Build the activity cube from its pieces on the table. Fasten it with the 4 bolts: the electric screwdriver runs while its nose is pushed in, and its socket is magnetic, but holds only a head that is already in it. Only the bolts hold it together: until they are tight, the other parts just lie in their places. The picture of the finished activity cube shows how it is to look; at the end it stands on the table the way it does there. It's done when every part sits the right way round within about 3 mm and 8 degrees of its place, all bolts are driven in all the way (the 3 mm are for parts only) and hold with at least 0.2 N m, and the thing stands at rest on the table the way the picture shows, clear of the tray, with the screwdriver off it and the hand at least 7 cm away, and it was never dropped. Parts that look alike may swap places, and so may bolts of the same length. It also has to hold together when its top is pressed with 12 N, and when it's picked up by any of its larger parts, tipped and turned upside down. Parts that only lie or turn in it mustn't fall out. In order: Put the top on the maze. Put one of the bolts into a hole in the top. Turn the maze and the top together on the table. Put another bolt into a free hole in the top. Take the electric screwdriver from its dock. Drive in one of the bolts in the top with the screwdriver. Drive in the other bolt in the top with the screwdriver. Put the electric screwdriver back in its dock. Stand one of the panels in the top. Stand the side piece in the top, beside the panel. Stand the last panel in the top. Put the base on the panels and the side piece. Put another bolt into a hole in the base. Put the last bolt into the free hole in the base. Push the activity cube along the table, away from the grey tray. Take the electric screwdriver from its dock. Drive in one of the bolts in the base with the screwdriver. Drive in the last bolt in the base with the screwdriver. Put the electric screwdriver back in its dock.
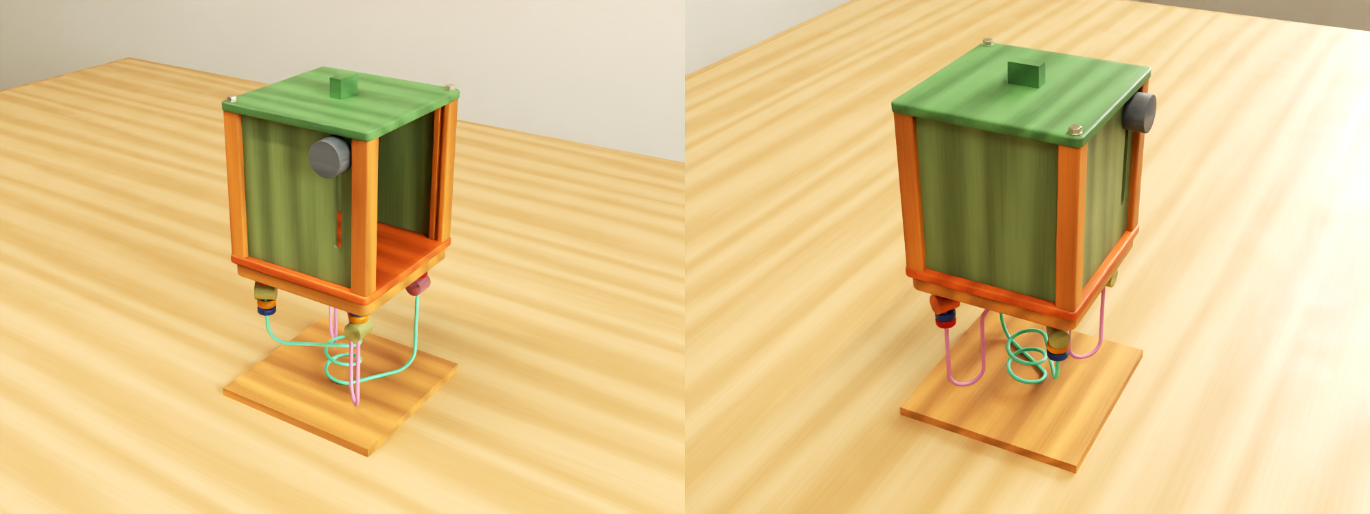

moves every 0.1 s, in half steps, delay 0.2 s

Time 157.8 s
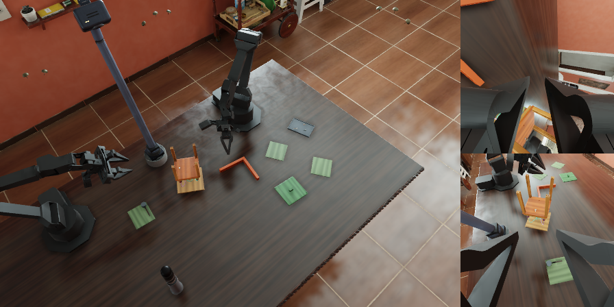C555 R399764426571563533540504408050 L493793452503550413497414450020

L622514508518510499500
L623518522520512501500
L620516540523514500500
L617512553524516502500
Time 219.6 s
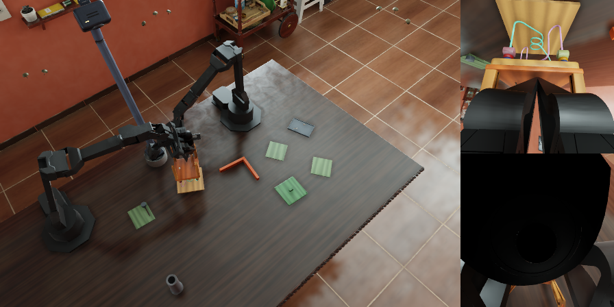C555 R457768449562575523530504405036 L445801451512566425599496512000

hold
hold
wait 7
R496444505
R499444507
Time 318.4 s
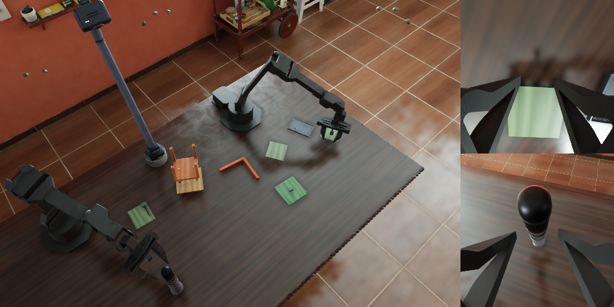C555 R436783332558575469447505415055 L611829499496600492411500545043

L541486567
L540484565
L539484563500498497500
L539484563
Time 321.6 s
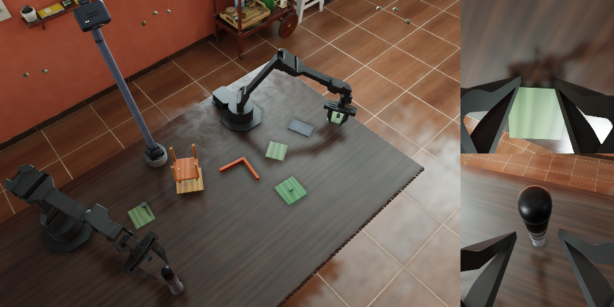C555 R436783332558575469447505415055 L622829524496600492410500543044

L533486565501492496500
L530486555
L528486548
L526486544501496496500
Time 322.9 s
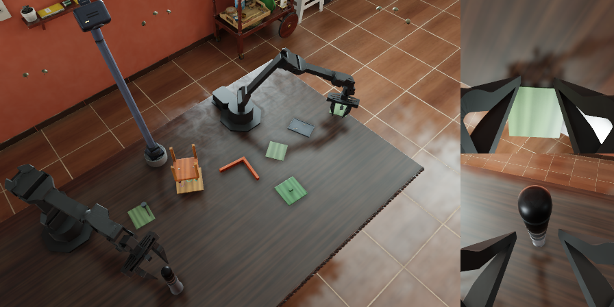C555 R436783332558575469447505415055 L627827536496600492408499539043

L515434494
L514446496499500489500
hold
hold
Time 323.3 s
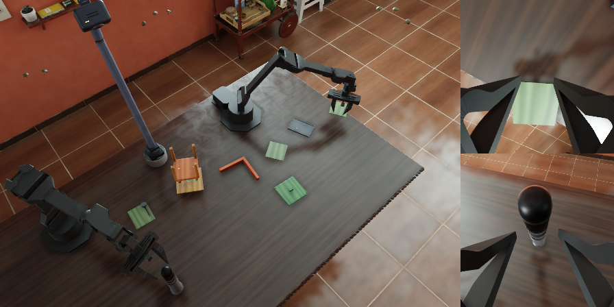C555 R436783332558575469447505415055 L627822535496600493408499539043

hold
hold
hold
hold
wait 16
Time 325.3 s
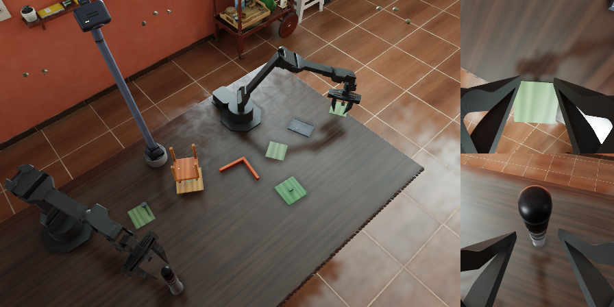C555 R436782332558575469447505415055 L627821535496600493408499539043

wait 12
L514462498
L517472508495490493500
L522480518493480497503
L530482527487468500500
L536486532483460502496
L539482529481456505500
L542478524479454504497
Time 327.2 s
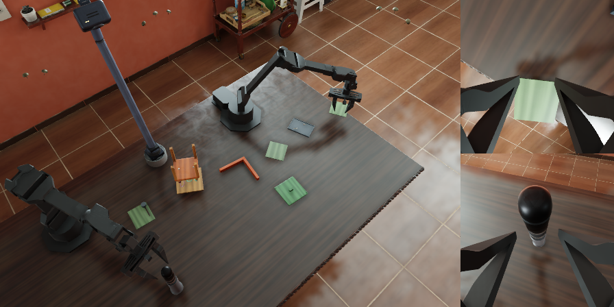C555 R436782332558575469447505415055 L629821537496599488404500530046

L542476518479456504500
L542474518479456504500
L542470521478458505500
L540468524478458505496
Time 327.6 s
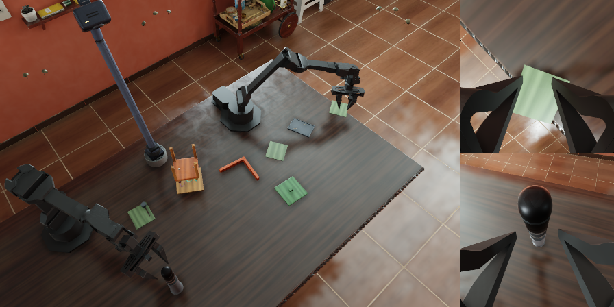C555 R436782332558575469447505415055 L634821540495597477400497506038

L539468529477458507500
L537468530477458507500
L535468530474458507500
L532468531474458507497
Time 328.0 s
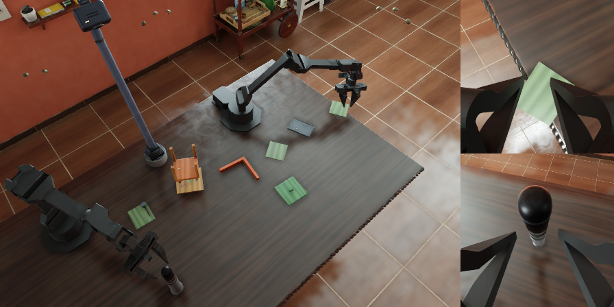C555 R436782332558575469447505415055 L639819543496593465402490483034

L528470533474460507500
L525474533475460508500
L522480533475460508500
L521488535474460510500
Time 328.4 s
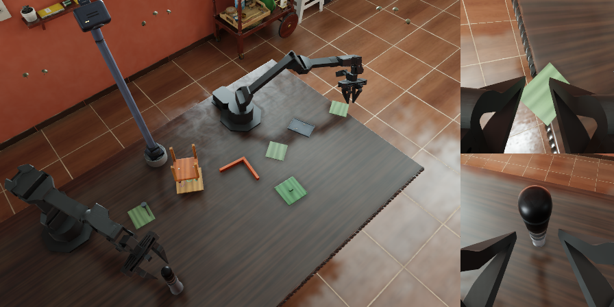C555 R436782332558575469447505415055 L643818548499588452409479464031

L516498534474460510500
L514506534473460511500
L512508533474460510500
L509506533474460510500
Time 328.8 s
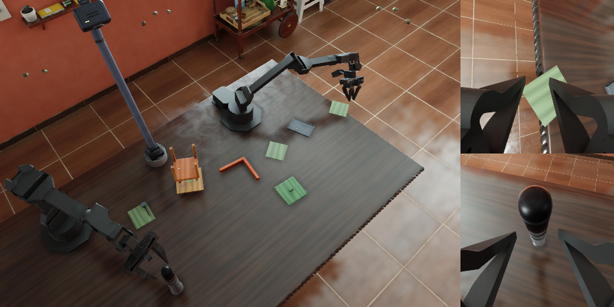C555 R436782332558575469447505415055 L644819552504580441421466449031

L505492532474462507500
L501478531473462504500
L495474532473462504500
L489470530473460504500
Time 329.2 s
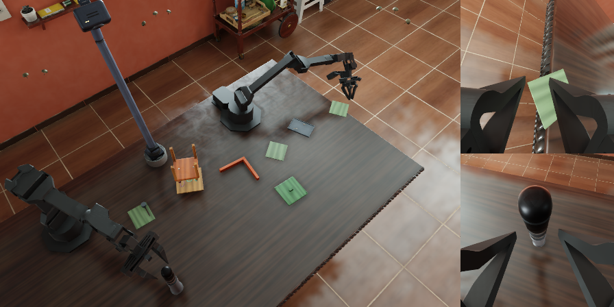C555 R436782332558575469447505415055 L645822557512572431436453440031

L483462527473460504500
L478460524474460507500
L472462521474460507500
L471460517475462506500
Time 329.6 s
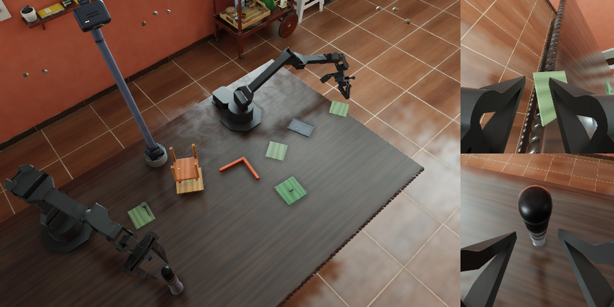C555 R436782332558575469447505415055 L642825560521562424453439437031

L471462510479468504500
L478462505485474503500
L489462501490482500500
L499460502
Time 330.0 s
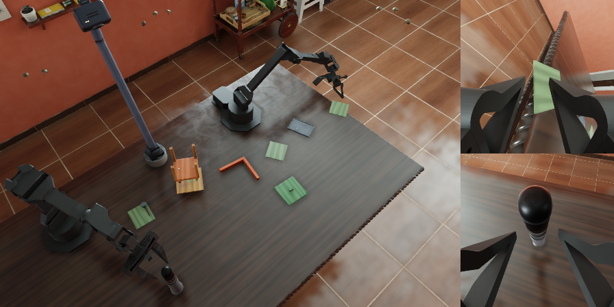C555 R436782332558575469447505415055 L636826562531553421470427439031

hold
hold
hold
hold
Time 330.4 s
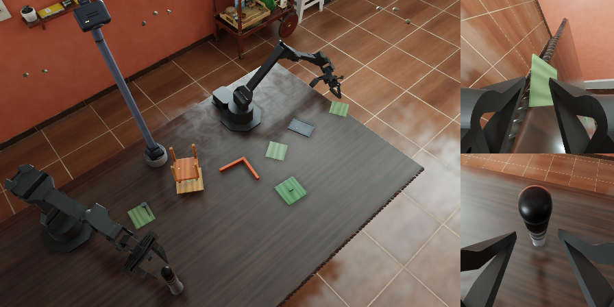C555 R436782332558575469447505415055 L634826561534551421475424440031

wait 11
L508470499501498496500
L508488483500500497500
L509500469500502500500
L511506460
L514508457500504497500
L516508461
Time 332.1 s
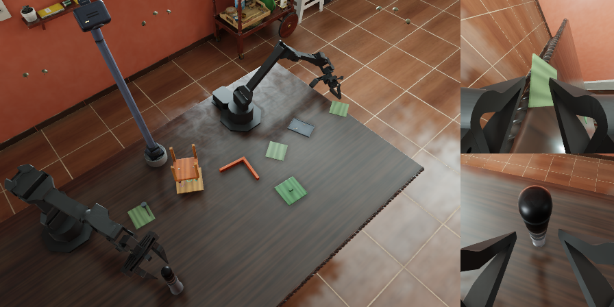C555 R436782332558575469447505415055 L634827560534551421475424440031

L517506473
L516504480
L513500487
hold
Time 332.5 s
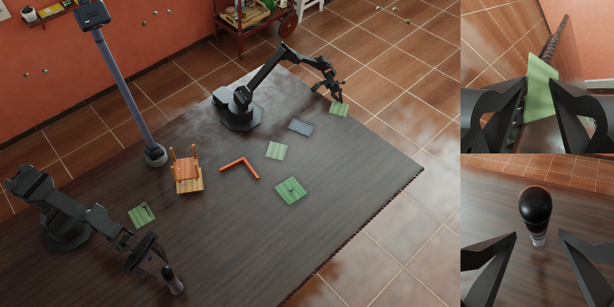C555 R436782332558575469447505415055 L636830554533551420475423441031

hold
hold
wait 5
L511476496502500494497
L515454497502498491500
